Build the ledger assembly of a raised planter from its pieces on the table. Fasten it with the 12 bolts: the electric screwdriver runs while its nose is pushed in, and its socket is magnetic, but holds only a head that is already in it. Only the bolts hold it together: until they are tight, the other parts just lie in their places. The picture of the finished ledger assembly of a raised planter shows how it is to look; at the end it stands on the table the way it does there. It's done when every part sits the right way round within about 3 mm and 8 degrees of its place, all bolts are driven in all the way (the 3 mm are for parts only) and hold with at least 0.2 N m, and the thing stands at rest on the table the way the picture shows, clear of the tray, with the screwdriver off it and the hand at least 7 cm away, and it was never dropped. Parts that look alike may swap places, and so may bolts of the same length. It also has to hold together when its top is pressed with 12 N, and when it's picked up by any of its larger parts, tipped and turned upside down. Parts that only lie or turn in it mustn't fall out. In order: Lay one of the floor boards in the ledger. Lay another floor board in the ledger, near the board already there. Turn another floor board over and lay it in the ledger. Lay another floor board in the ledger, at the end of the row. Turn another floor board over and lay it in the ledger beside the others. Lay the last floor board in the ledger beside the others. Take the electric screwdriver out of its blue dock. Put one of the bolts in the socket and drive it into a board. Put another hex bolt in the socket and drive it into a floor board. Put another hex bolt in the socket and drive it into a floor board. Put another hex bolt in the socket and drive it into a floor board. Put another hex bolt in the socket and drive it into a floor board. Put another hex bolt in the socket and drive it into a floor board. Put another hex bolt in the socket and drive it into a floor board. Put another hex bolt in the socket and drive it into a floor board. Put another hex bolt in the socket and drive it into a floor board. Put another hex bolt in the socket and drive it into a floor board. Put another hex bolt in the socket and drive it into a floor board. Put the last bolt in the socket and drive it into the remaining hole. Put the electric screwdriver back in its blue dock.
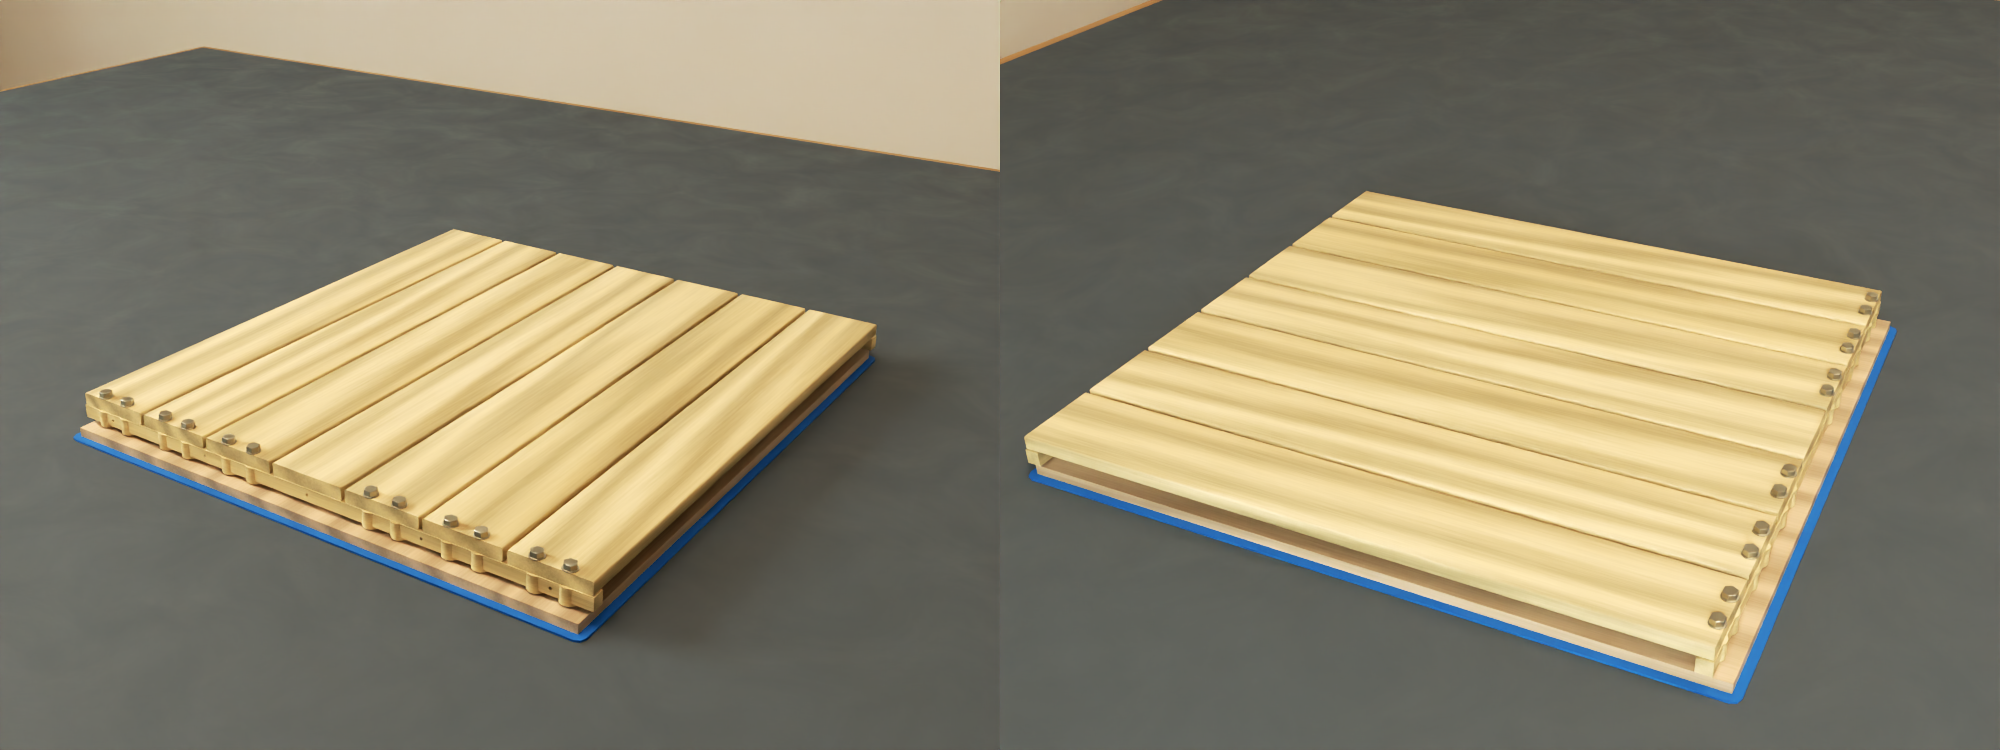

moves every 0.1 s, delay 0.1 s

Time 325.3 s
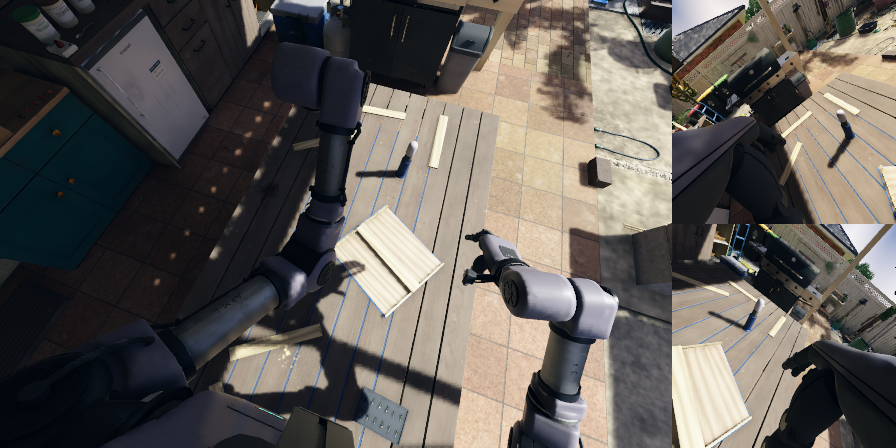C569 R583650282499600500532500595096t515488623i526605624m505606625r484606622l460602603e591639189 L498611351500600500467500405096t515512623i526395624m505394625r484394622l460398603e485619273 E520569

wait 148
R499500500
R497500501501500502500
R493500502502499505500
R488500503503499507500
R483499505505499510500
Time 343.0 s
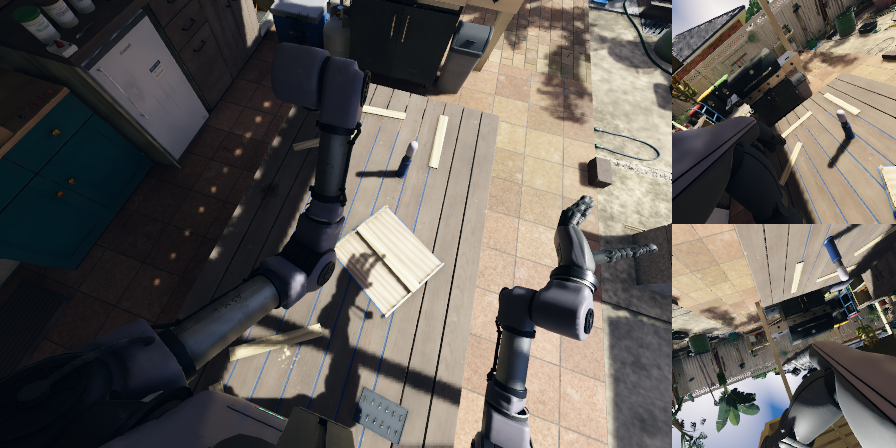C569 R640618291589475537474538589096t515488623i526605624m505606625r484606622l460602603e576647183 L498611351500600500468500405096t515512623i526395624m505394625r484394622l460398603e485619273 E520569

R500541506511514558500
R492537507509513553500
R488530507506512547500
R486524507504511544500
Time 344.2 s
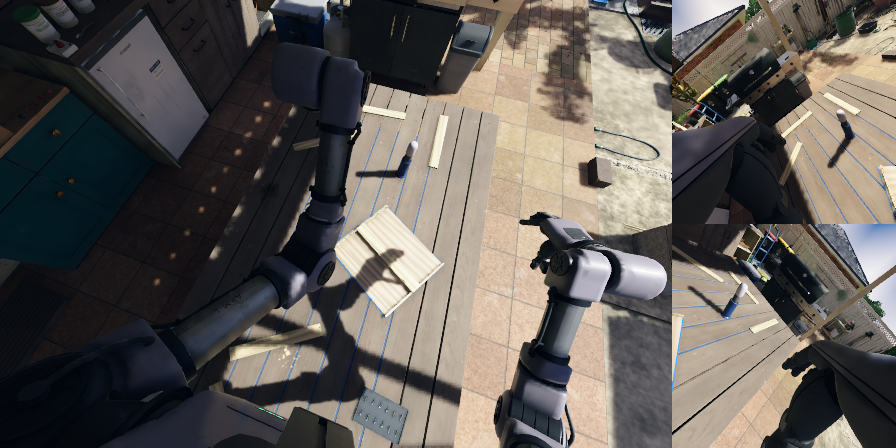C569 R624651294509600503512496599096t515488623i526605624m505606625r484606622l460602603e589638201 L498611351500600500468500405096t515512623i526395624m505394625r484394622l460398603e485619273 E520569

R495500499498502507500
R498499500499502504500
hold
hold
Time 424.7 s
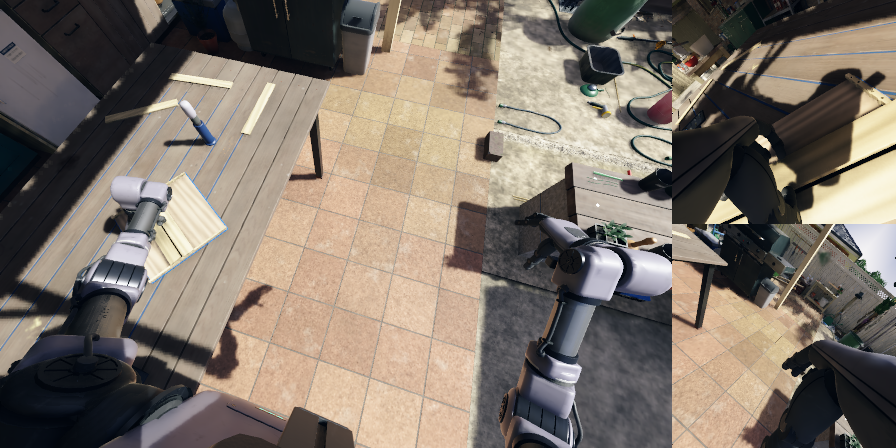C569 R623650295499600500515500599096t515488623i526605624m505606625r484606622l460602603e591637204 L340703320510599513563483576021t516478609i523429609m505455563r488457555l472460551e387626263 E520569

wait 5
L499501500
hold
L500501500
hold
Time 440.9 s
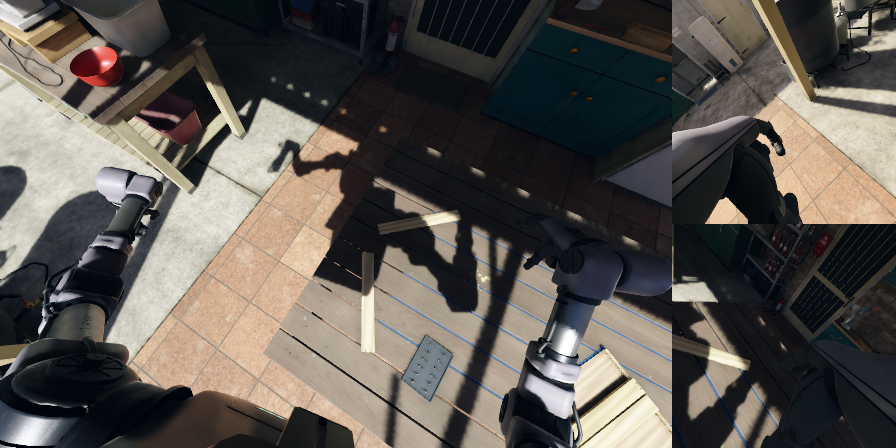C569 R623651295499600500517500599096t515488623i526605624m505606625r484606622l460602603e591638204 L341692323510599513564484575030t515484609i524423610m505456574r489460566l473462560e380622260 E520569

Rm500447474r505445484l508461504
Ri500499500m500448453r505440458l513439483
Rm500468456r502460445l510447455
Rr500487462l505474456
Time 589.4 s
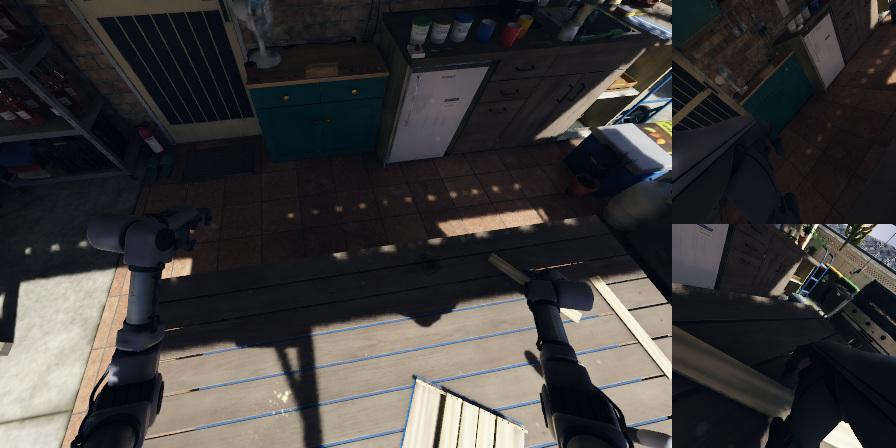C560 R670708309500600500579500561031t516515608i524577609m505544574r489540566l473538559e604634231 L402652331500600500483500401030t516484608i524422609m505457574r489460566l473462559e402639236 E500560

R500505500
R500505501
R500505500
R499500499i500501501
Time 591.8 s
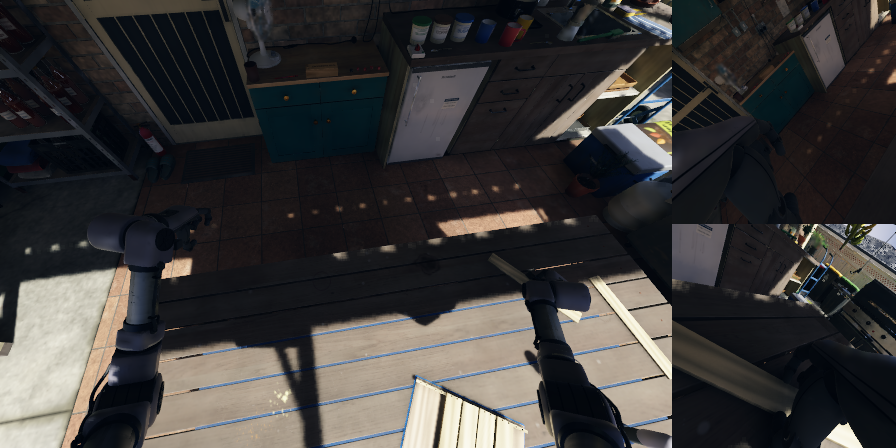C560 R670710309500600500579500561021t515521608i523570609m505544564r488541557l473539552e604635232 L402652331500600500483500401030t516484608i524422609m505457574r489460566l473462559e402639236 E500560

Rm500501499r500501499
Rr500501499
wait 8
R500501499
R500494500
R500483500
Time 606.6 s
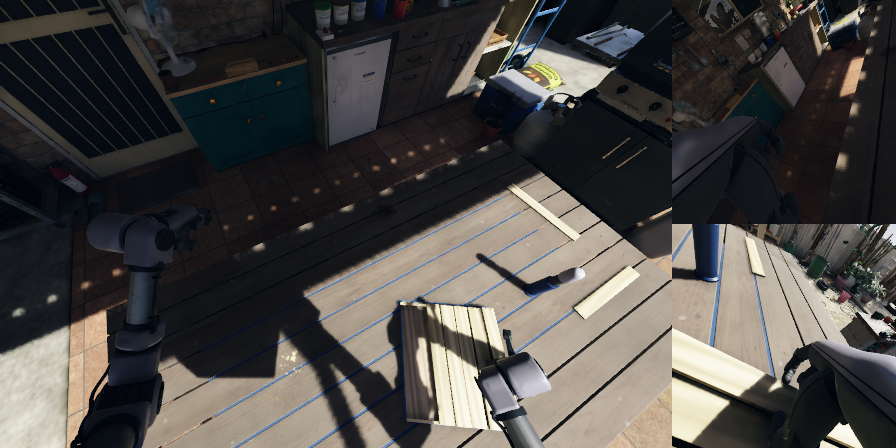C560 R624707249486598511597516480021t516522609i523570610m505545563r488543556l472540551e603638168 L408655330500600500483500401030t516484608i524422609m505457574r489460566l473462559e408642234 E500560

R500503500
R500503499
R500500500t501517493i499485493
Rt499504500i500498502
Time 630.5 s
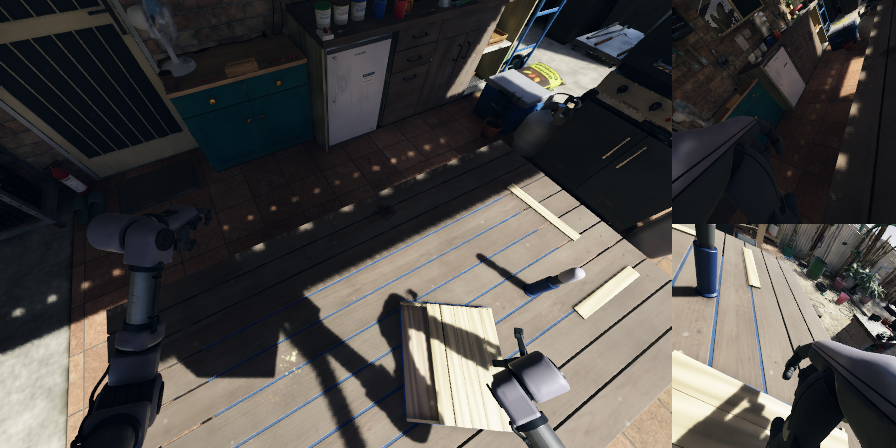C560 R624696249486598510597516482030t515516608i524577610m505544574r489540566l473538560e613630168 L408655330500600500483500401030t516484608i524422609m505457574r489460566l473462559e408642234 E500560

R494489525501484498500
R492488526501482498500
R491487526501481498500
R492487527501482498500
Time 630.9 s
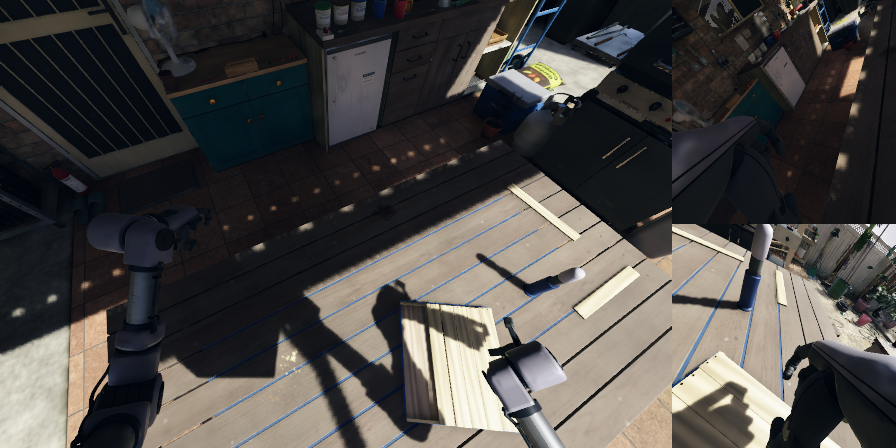C560 R621691259486599508599514505030t515516608i524577610m505544574r489540566l473538560e611634171 L408655330500600500483500401030t516484608i524422609m505457574r489460566l473462559e408642234 E500560

R492487526501483499500
R492486527501482499500
R493486527501481498500
R492487527501482498500
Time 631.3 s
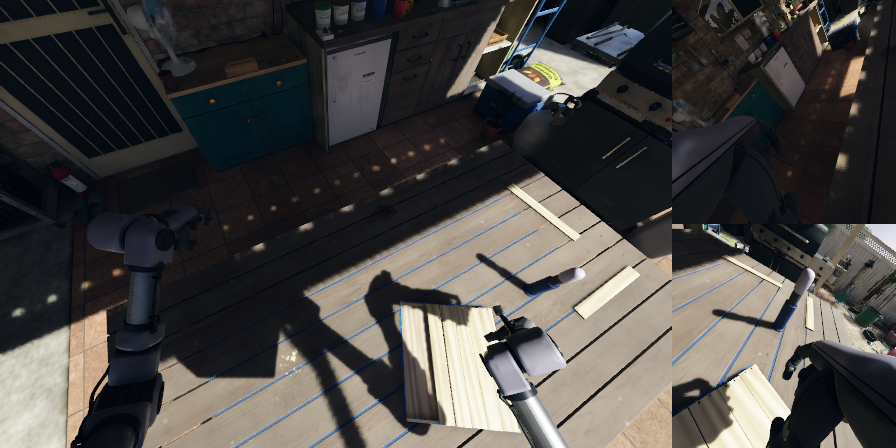C560 R618686271486599505594511532030t515516608i524577610m505544574r489540566l473538560e609638177 L408655330500600500483500401030t516484608i524422609m505457574r489460566l473462559e408642234 E500560

R491486527501482498500
R491486527501482498500
R491486527501482498500
R492486527501482498500
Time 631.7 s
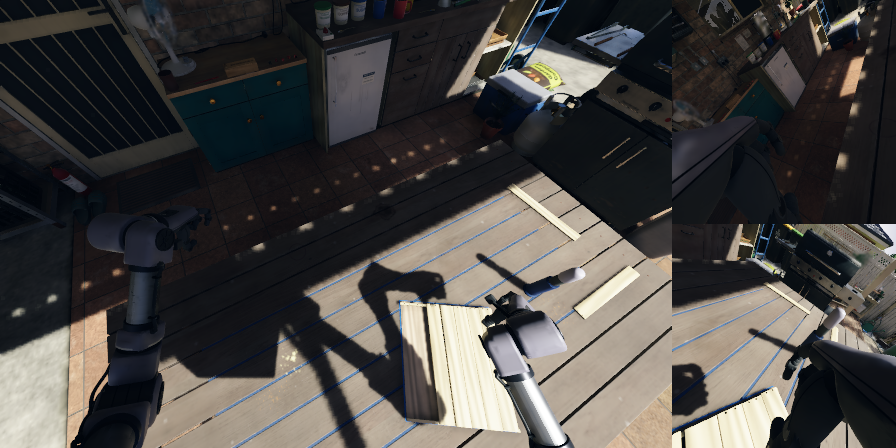C560 R613679284489599502580508560030t515516608i524577610m505544574r489540566l473538560e607643187 L408655330500600500483500401030t516484608i524422609m505457574r489460566l473462559e408642234 E500560

R492486528501481499500
R493487526500482499500
R493487527501482498500
R492487527501482498500
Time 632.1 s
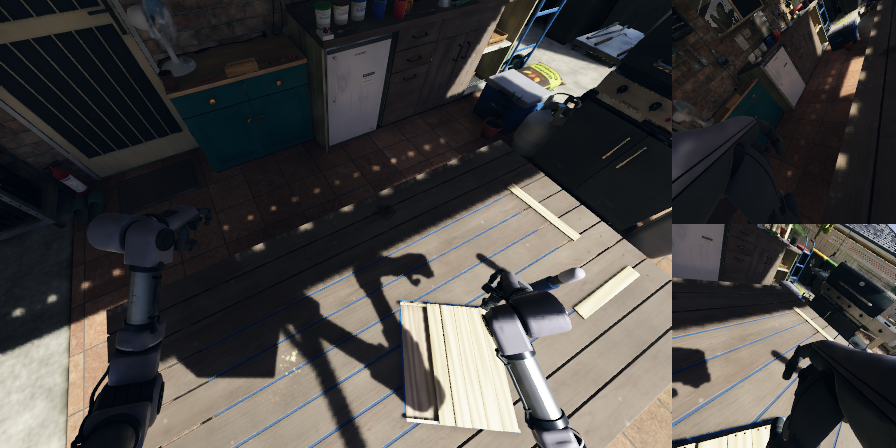C559 R607669299491600500562506578030t515516608i524577610m505544574r489540566l473538560e604640198 L404651332500600500484500401030t516484608i524422609m505457574r489460566l473462559e405638236 E500560

R492486527501482498500
R493486527501482499500
R493487526501482499500
R492486526501482498500
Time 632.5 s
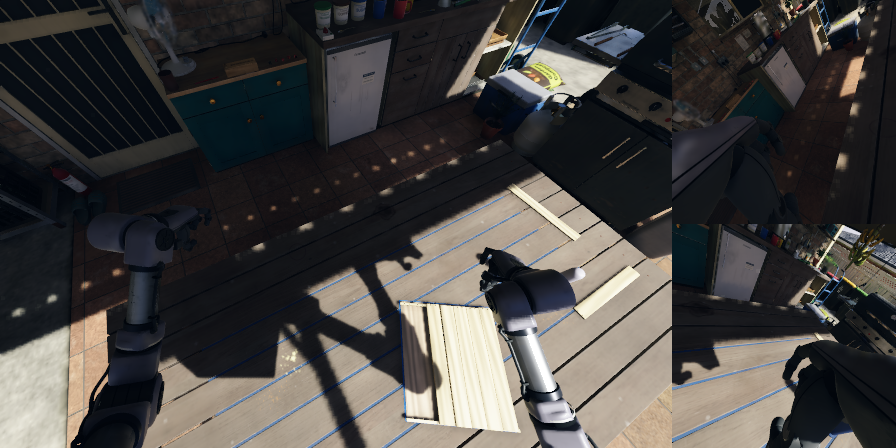C560 R607668306493600499539503592030t515516608i524577610m505544574r489540566l473538560e606645205 L408655330500600500483500401030t516484608i524422609m505457574r489460566l473462559e408642234 E500560

R492487525501482498500
R492488526501482498500
R493487526501482498500
R492487526501482499500
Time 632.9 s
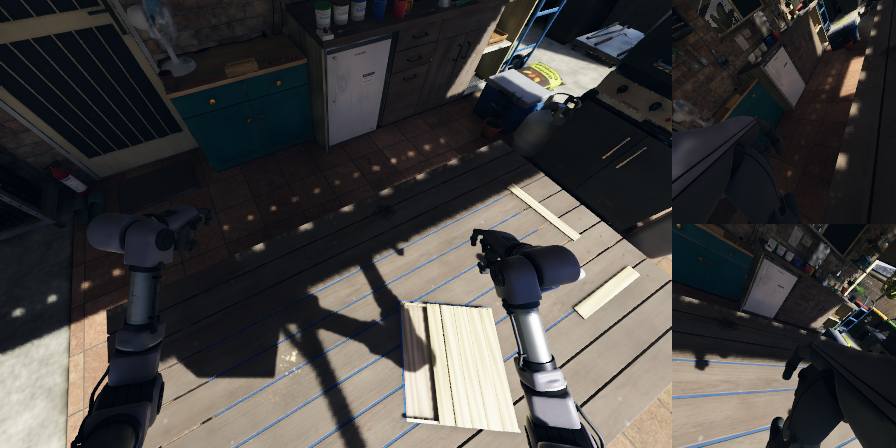C559 R600658322497600499511501599030t515516608i524577610m505544574r489540566l473538560e601641221 L404651332500600500484500401030t516484608i524422609m505457574r489460566l473462559e405638236 E500560

R493486526501482499500
R494486525501483498500
R495489519500487499500
R497495509500494500500
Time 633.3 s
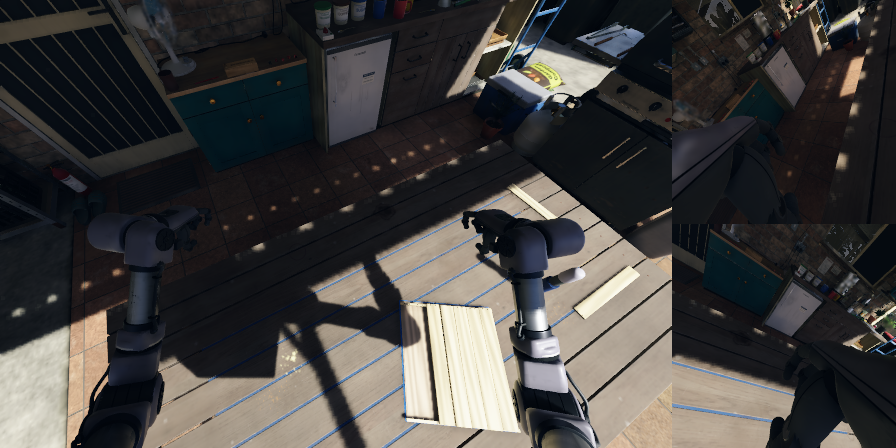C560 R601656329499600500485500599030t515516608i524577610m505544574r489540566l473538560e601643231 L408655330500600500483500401030t516484608i524422609m505457574r489460566l473462559e408642234 E500560

hold
hold
hold
hold
B504497501
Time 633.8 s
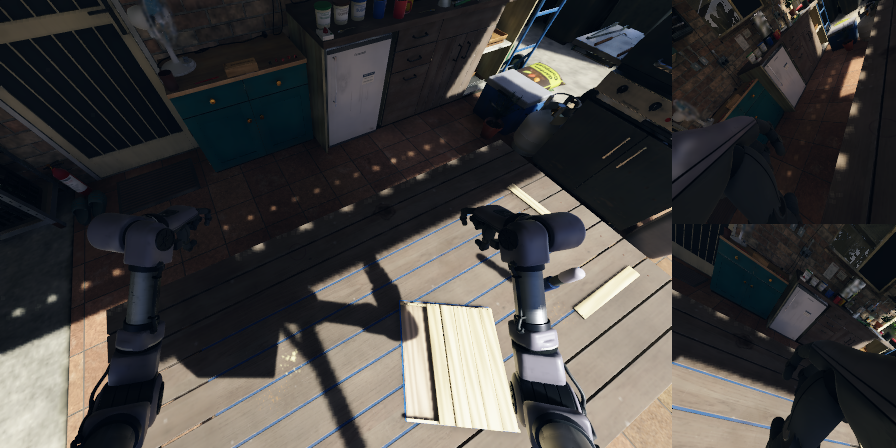C559 R596651334499600500481500598030t515516608i524577610m505544574r489540566l473538560e597638238 L404651332500600500484500401030t516484608i524422609m505457574r489460566l473462559e405638236 E500560

B512492504
B521487506
B530481509
B538476511
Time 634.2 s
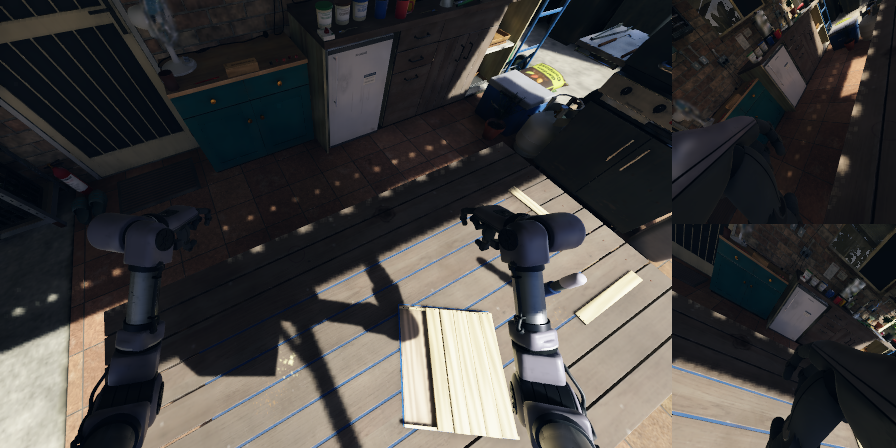C560 R596652334499600500481500598030t515516608i524577610m505544574r489540566l473538560e598638238 L404652330500600500485500401030t516484608i524422609m505457574r489460566l473462559e406639234 E500560

B544471513
B548469515
B553466516
B554465516
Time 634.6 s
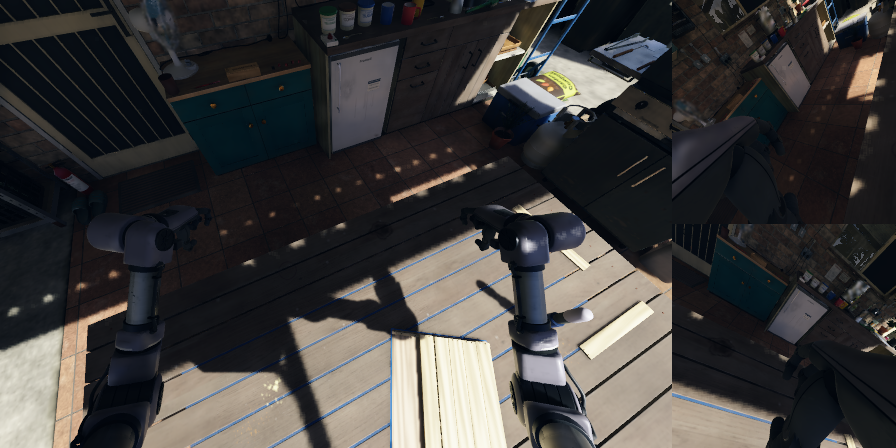C560 R596649331499600500481500598030t515516608i524577610m505544574r489540566l473538560e597635236 L403649329500600500484500401030t516484608i524422609m505457574r489460566l473462559e405636233 E500560

B556464517
B556465517
B552467516
B549468515
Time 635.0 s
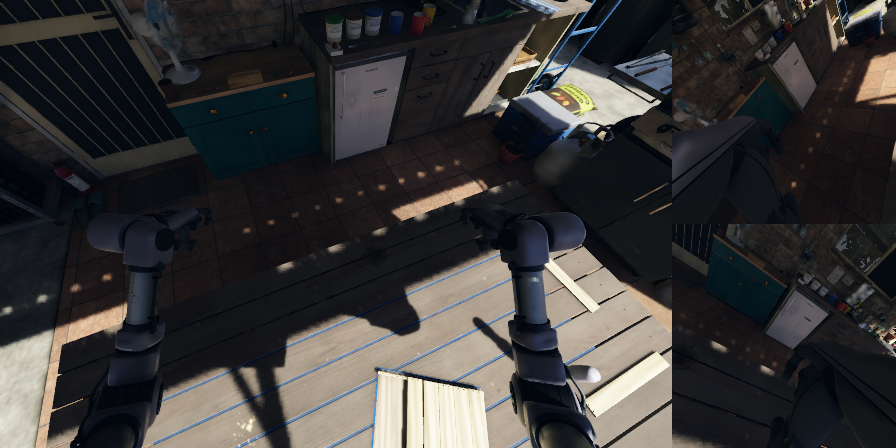C560 R596652332499600500482500598030t515516608i524577610m505544574r489540566l473538560e596639236 L403652330500600500484500401030t516484608i524422609m505457574r489460566l473462559e404639234 E500560

B543472513
B536476511
B529481509
B522486507
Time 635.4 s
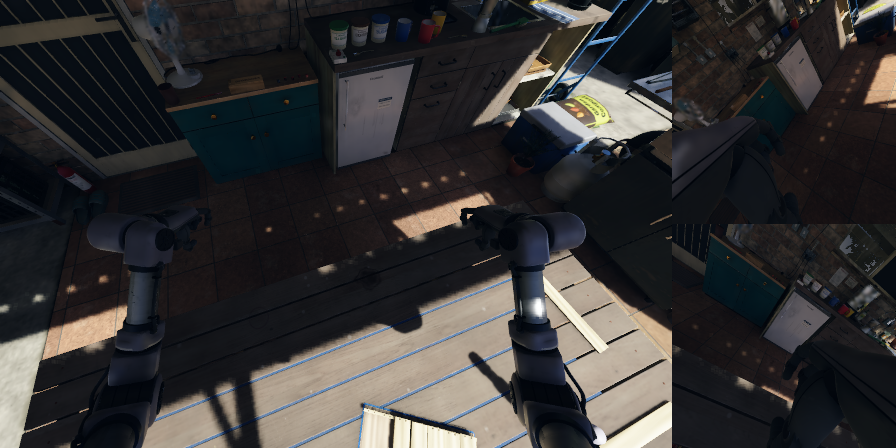C560 R600652334499600500481500598030t515516608i524577610m505544574r489540566l473538560e601639238 L407652332500600500484500401030t516484608i524422609m505457574r489460566l473462559e408639236 E500560

B513492504
hold
hold
hold
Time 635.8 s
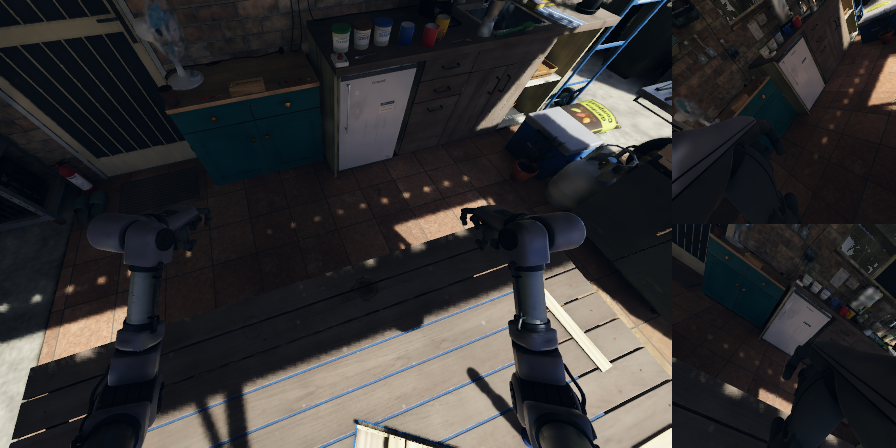C560 R597652330499600500481500598030t515516608i524577610m505544574r489540566l473538560e598639234 L404652327500600500484500401030t516484608i524422609m505457574r489460566l473462559e406639231 E500560

R500500500
hold
hold
hold
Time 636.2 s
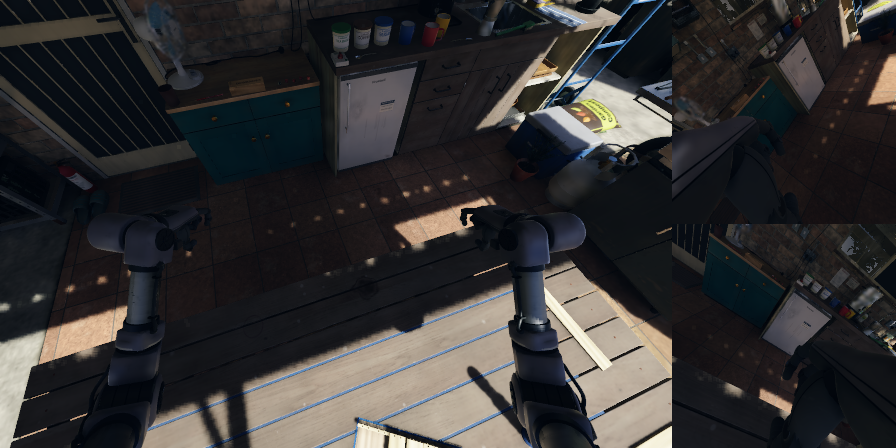C560 R599654329499600500482500598030t515516608i524577610m505544574r489540566l473538560e599641233 L406654328500600500483500401030t516484608i524422609m505457574r489460566l473462559e407641232 E500560

hold
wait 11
R509503495500504500500
R522508489500510500500
R532512483500515500500
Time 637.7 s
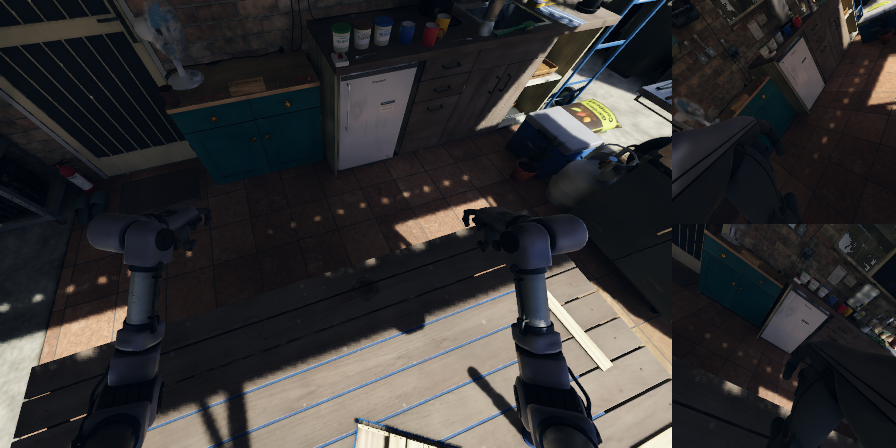C560 R601655328499600500487500599030t515516608i524577610m505544574r489540566l473538560e601640231 L406654328500600500483500401030t516484608i524422609m505457574r489460566l473462559e407641232 E500560

R536513480500517500500
R537513479500517500500
R537513479500517500500
R537514479500518500500
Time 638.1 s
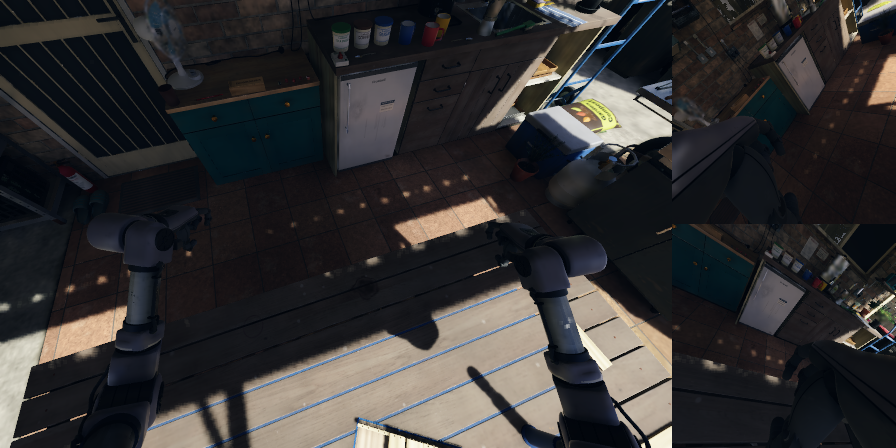C560 R619661318499600499516501599030t515516608i524577610m505544574r489540566l473538560e616634215 L406654328500600500483500401030t516484608i524422609m505457574r489460566l473462559e407641232 E500560

R536513479500517500500
R537513479500517499500
R538513479500518499500
R537514480500518500500
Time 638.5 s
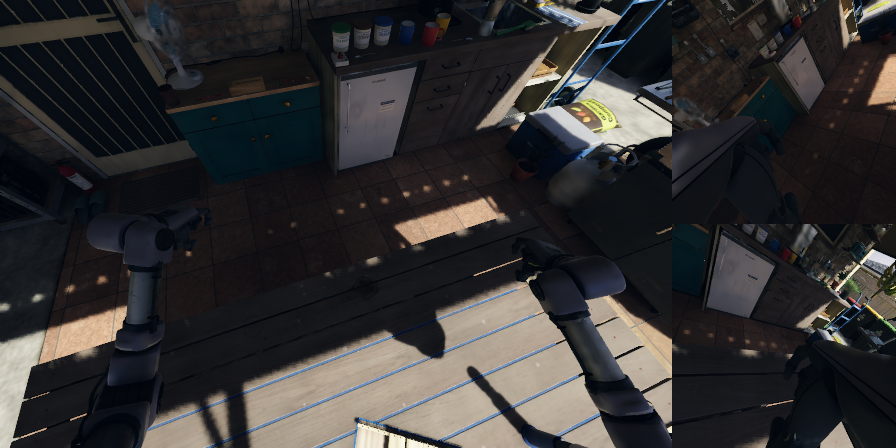C560 R634666310499600500538501593030t515516608i524577610m505544574r489540566l473538560e624627206 L406654328500600500483500401030t516484608i524422609m505457574r489460566l473462559e407641232 E500560

R537514480500517500500
R536514480500517500500
R538514480500518499500
R538513481500518499500
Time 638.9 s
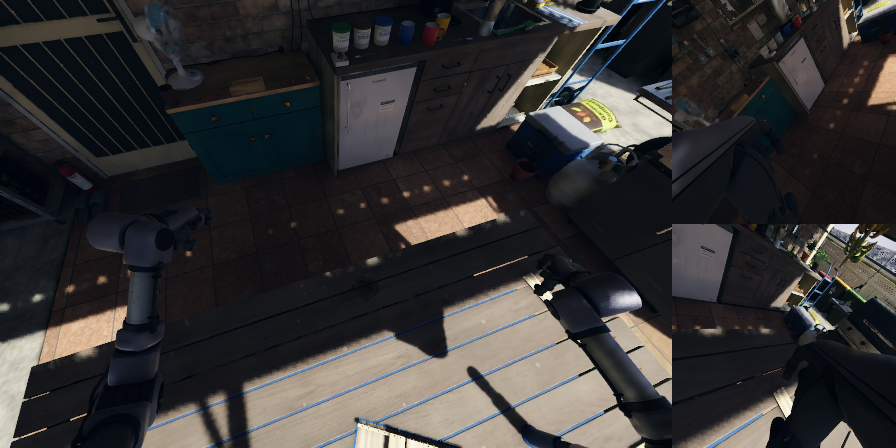C560 R650673301499600500562501579030t515516608i524577610m505544574r489540566l473538560e631617199 L406654328500600500483500401030t516484608i524422609m505457574r489460566l473462559e407641232 E500560

R536513480500517500500
R536515480500517500500
R537515480500518499500
R536515480500518499500
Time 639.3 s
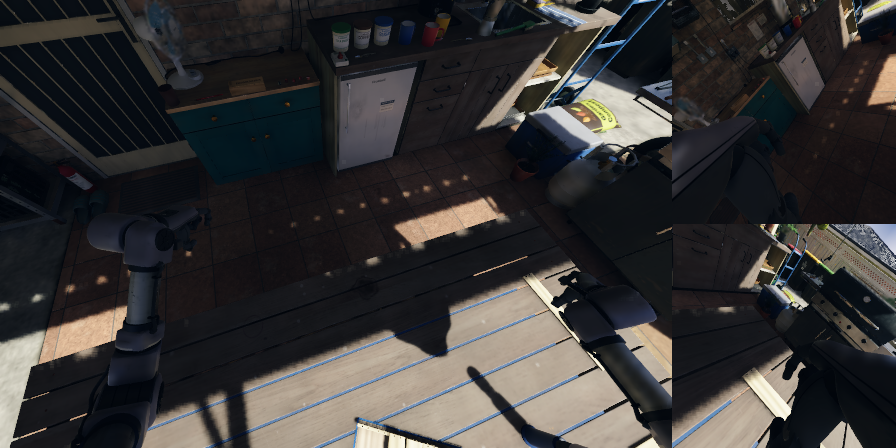C560 R669680291499600500582501557030t515516608i524577610m505544574r489540566l473538560e633614197 L406654328500600500483500401030t516484608i524422609m505457574r489460566l473462559e407641232 E500560

R537515480500518499500
R535516481500517500500
R533519482500516500500
R527524485500513499500
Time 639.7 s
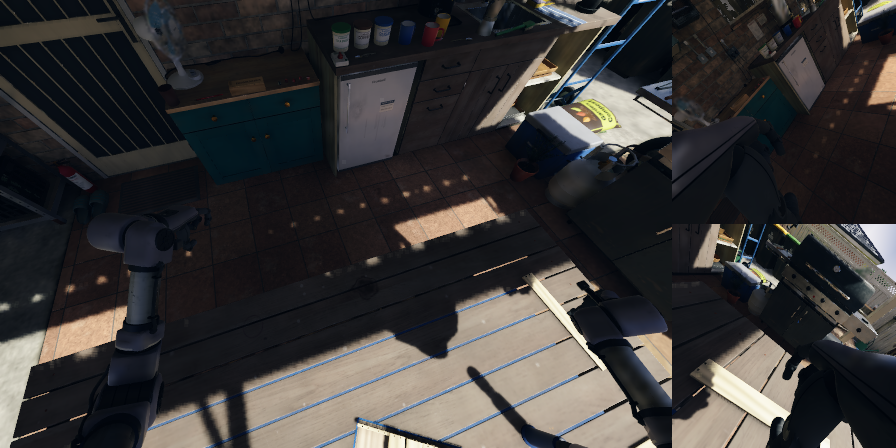C560 R684687283498600500594501534030t515516608i524577610m505544574r489540566l473538560e631618199 L406654328500600500483500401030t516484608i524422609m505457574r489460566l473462559e407641232 E500560

R517529490500509499500
R507532495500505499500
R501531499
R499522501
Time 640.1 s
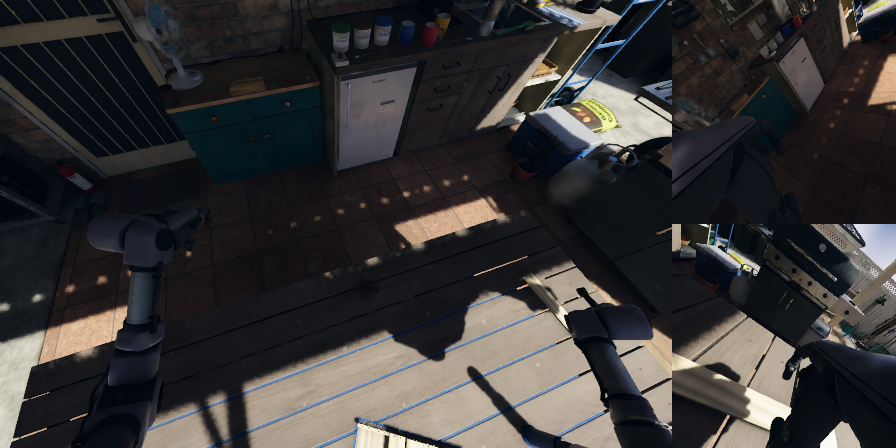C560 R689700280499600501597501525030t515516608i524577610m505544574r489540566l473538560e623628206 L406654328500600500483500401030t516484608i524422609m505457574r489460566l473462559e407641232 E500560

R499510501
hold
hold
hold
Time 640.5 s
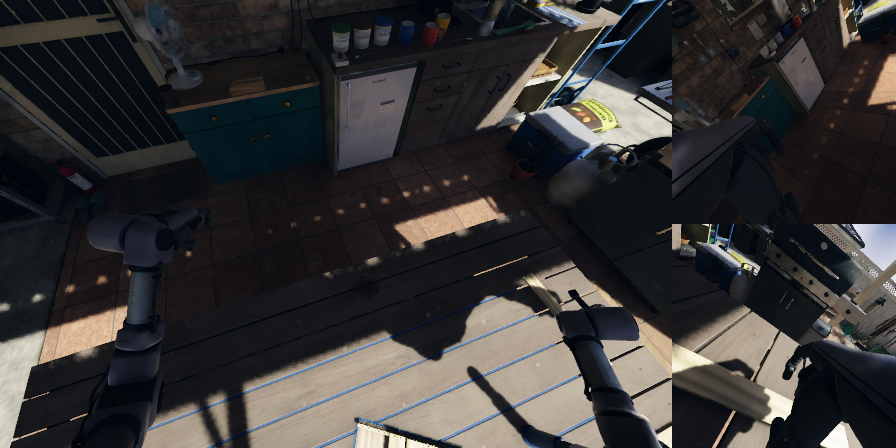C560 R689703280500600501597500525030t515516608i524577610m505544574r489540566l473538560e621630207 L406654328500600500483500401030t516484608i524422609m505457574r489460566l473462559e407641232 E500560

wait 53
R499502501
R498508507500499500500
R496514511500498500500
R496515511500498500500
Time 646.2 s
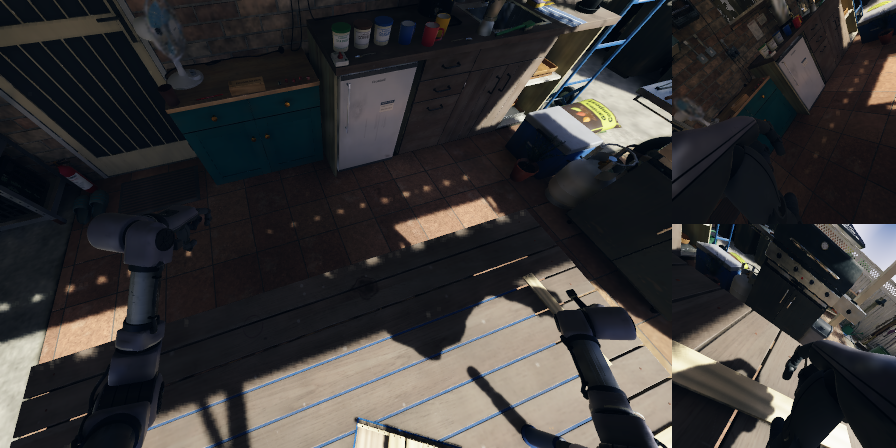C560 R689704281499600500597501526030t515516608i524577610m505544574r489540566l473538560e620631209 L406654328500600500483500401030t516484608i524422609m505457574r489460566l473462559e407641232 E500560

R497513506
R499507502
hold
hold
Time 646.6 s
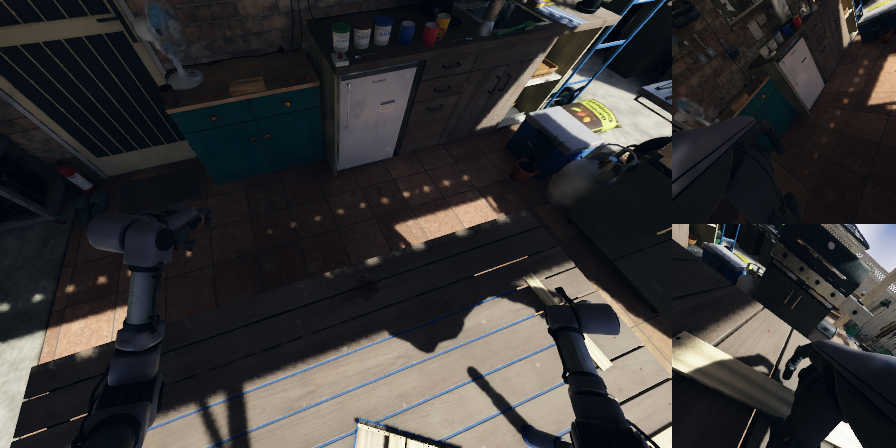C560 R687709284499600500596501528030t515516608i524577610m505544574r489540566l473538560e616634215 L406654328500600500483500401030t516484608i524422609m505457574r489460566l473462559e407641232 E500560

R500500500
hold
R500502499
R500505499
R500506499
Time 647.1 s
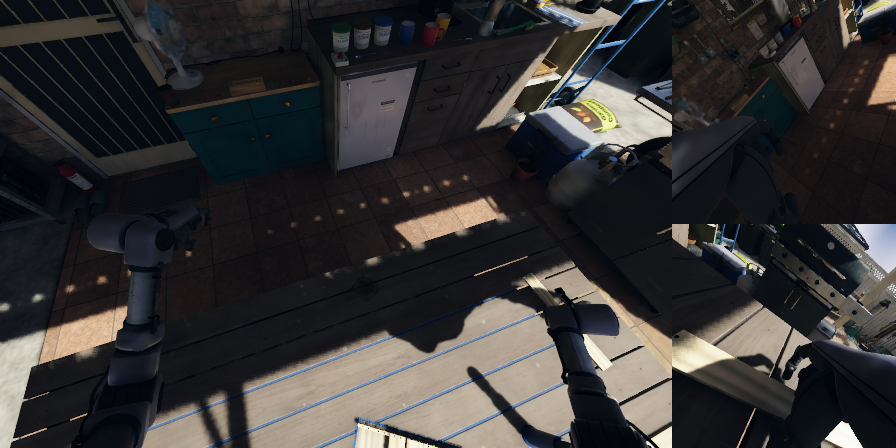C560 R687710284499600500596500528030t515516608i524577610m505544574r489540566l473538560e616634215 L406654328500600500483500401030t516484608i524422609m505457574r489460566l473462559e407641232 E500560

R500505499
R501505499
R500500500
R499499499i500502501
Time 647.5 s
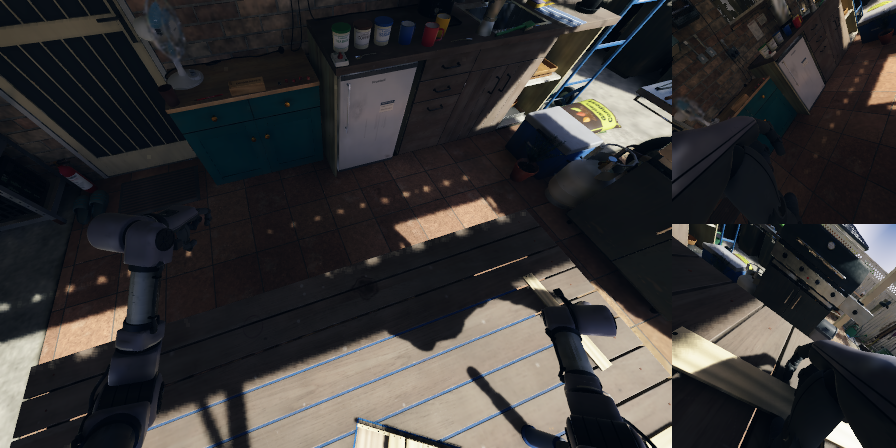C560 R686710286499600501596500529030t515515608i524576609m505544574r489540566l473538560e614633218 L404652327500600500484500401030t516484608i524422609m505457574r489460566l473462559e406639231 E500560

hold
hold
Ri500501500
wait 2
R500501500t501501500i500499500
Rt501505499i500495499m500500499r500500499l500500499
R499501500t501509499i500491498m500500497r500500497l500500497
R499502500t501513497i499487496
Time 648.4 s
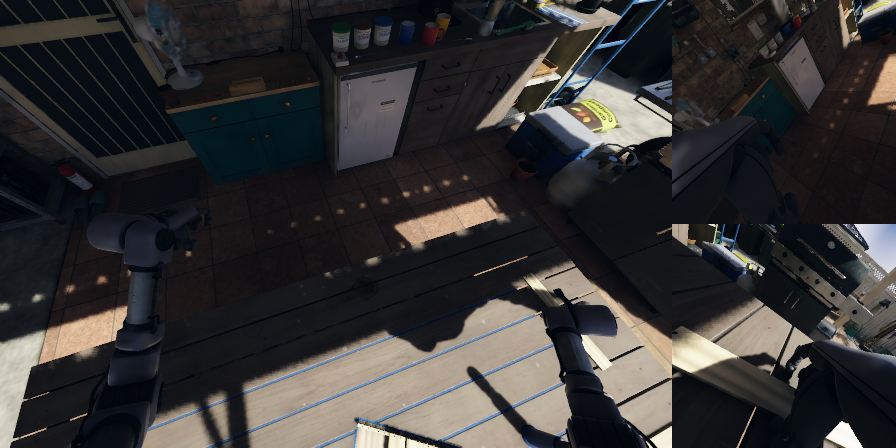C560 R688711284500600500596500528029t516517608i524576609m505544574r489540566l473538559e615635216 L406654328500600500483500401030t516484608i524422609m505457574r489460566l473462559e407641232 E500560

R500501500t501514497i499487496m500500497r500500497
Rt500509498i499492498m500500497r500500497l500500498
Rm500500497l500500498
Rt501509498m500500497r500500497l500500498
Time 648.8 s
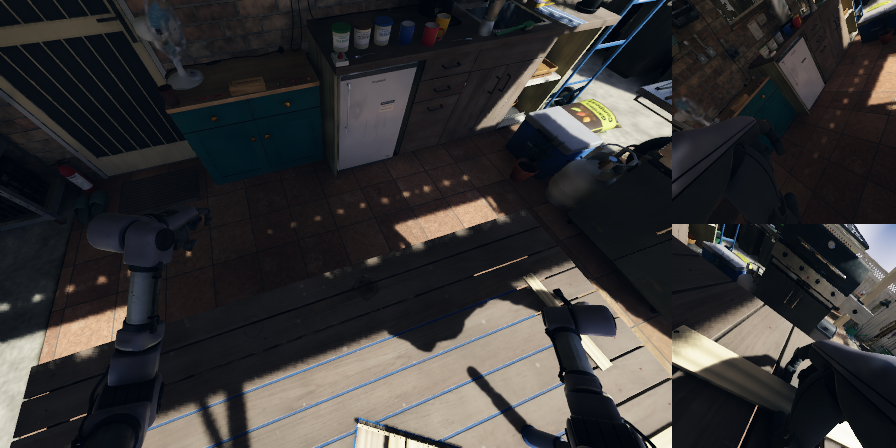C560 R687712284499600500596501528021t516521608i523571608m505544570r489540561l473538556e615635216 L406654328500600500483500401030t516484608i524422609m505457574r489460566l473462559e407641232 E500560

Rt501516496i499486495m500500497r500501497l500500498
Rt502520494i499483493m500500497l500501498
Rm500500497r500501498l500501498
Rt502522493i498481492m500500497r500501498l500501498
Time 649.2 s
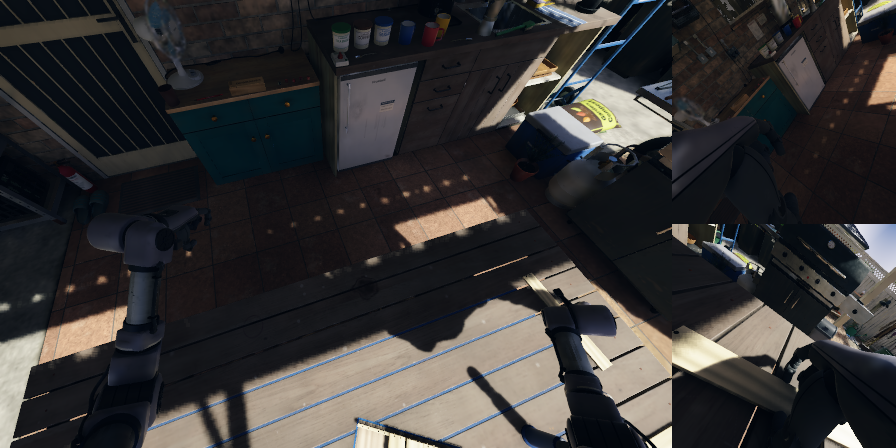C560 R687711284499600501596501527021t515521608i523571609m505544567r488541558l473538554e615635216 L406654328500600500483500401030t516484608i524422609m505457574r489460566l473462559e407641232 E500560

hold
Rm500501498r500501499l500501499
Rr500502499l500501499
hold
Rl500501499
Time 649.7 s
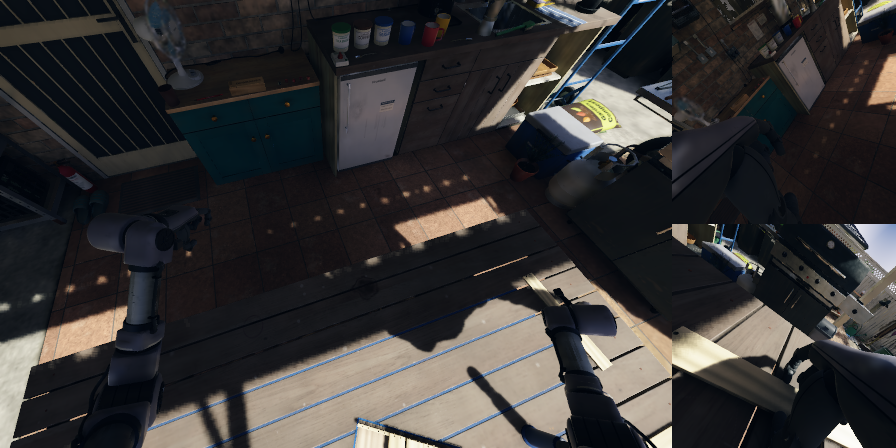C560 R687711284499600501596500527021t515521608i523570609m505545563r488543556l472540551e615635216 L406654328500600500483500401030t516484608i524422609m505457574r489460566l473462559e407641232 E500560

Rt503522492
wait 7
R500501499
R500492499
R499480499
R500466500500499500500i498481490
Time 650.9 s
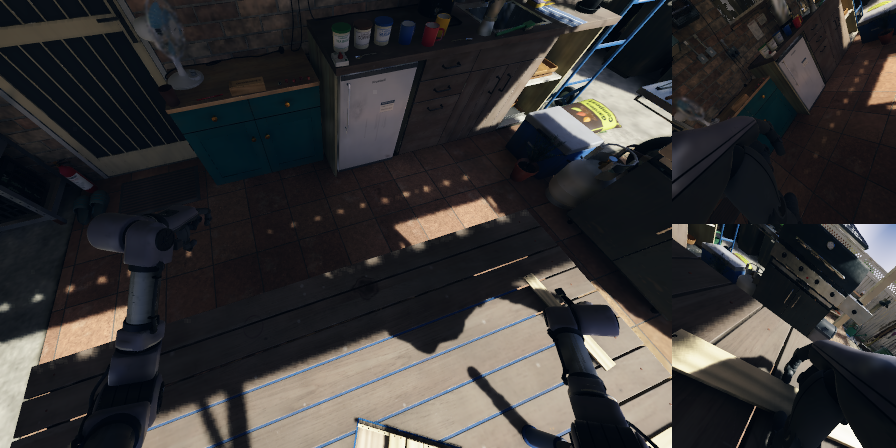C560 R687707283500600501596500527021t515522608i523571610m505545563r488543556l472540551e617633213 L406654328500600500483500401030t516484608i524422609m505457574r489460566l473462559e407641232 E500560

R499456501500498500500
R489457505502494500500
R475463510504489500500
R464474513505485500500
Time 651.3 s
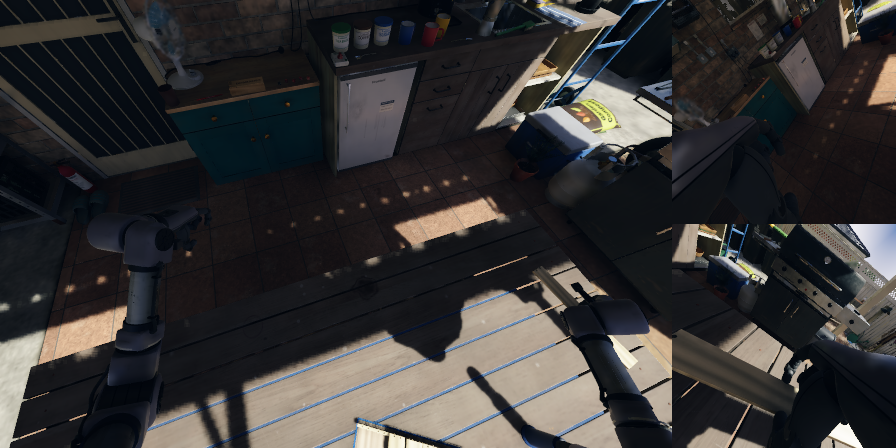C560 R684691285501600503594498534021t515522608i523571610m505545563r488543556l472540551e625626203 L406654328500600500483500401030t516484608i524422609m505457574r489460566l473462559e407641232 E500560

R461484514506483500500
R461488514507482500500
R461488514507482500500
R462488514507482500500
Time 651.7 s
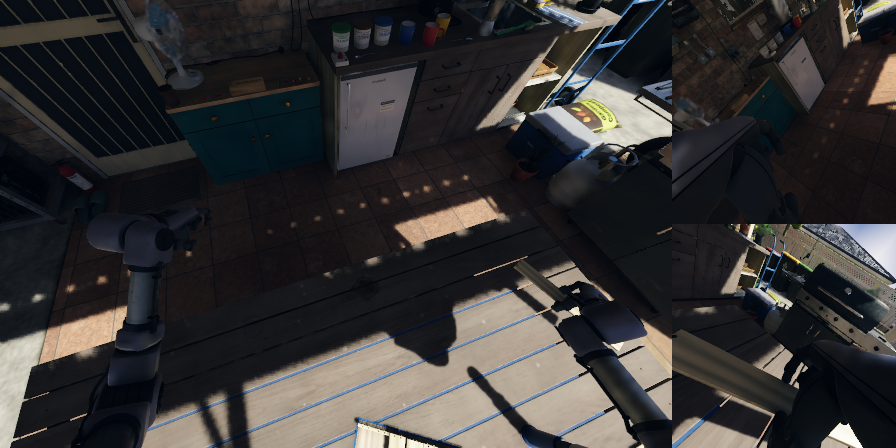C560 R668684291500599512583493555021t515522609i523571610m505545563r488543556l472540551e631616194 L406654328500600500483499401030t516484608i524422609m505457574r489460566l473462559e407641232 E500560

R462489513506482500500
R462490513506482501500
R461490513506481501500
R462490512506482500500
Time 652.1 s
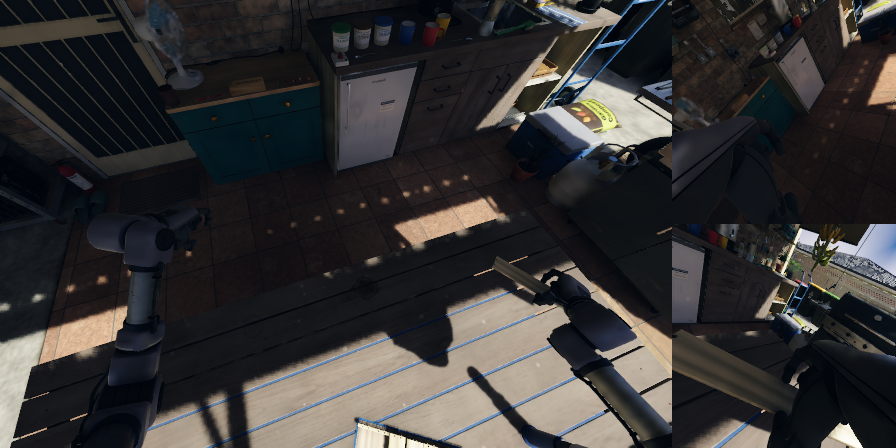C560 R651679297496598521566487574021t515522609i523571610m505545563r488543556l472540551e633612190 L406654328500600500483500401030t516484608i524422609m505457574r489460566l473462559e407641232 E500560

R462490512506482500500
R463491511505481501500t504521492
R465491511505482502500
R466490511505482502500
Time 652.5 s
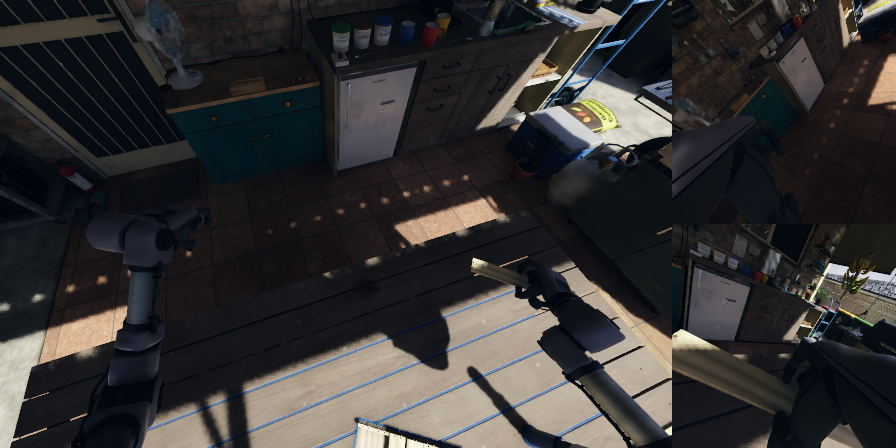C560 R632674303488596527540480589021t515522609i523571610m505545563r488543556l472540551e632613188 L406654328500600500483500401030t516484608i524422609m505457574r489460566l473462559e407641232 E500560

R465490510505482501500
R466491509505482501500
R466492508505482502500
R467492507505482503500 L506501497502504497500
